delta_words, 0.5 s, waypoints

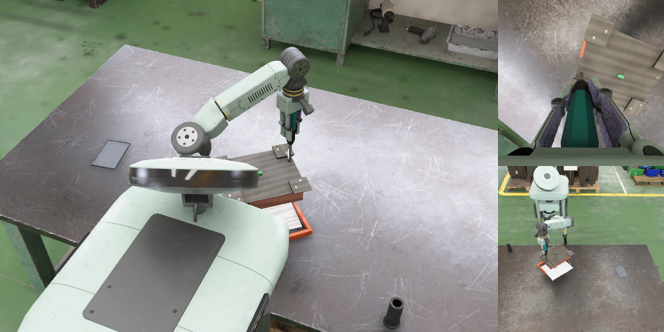R 116 1131 1348, 0 100 0, -82 0 -57, 27. Base. Camera 1448, -1 69 73, 100 1 0

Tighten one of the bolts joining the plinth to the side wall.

R up 7 near 1 tipaway 0 close 27 B500500500
